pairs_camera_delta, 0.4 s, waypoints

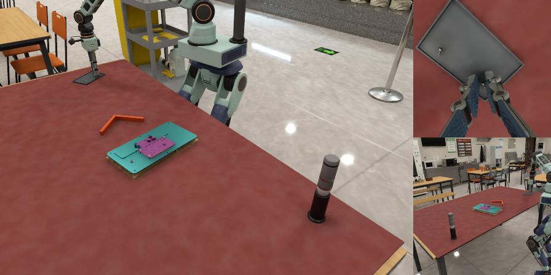R -595 -356 1678, 1 83 56, -55 -46 69, 13. Base. Camera 671, -1 -83 -56

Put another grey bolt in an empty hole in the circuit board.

position x=+0 y=+8 z=+4 grip=-1
